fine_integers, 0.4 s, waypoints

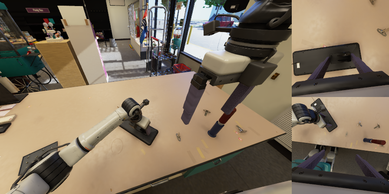R 287 -237 358, 0 0 -100, 0 -100 0, 128. L 487 -81 35, 17 -19 -97, -73 -68 0, 88. Base. Head -14 40. Camera 152 -21 573, 75 -19 -64, -25 -97 0
28709,-23687,35839,31408,13,49,12800,48692,-8095,3468,27610,-12080,3622,8759,0,0,0,-2501,6922

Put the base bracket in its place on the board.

28718,-23684,35836,31407,13,47,12800,48681,-8076,3403,27627,-12071,3567,10759,2,2,4,-2499,6922
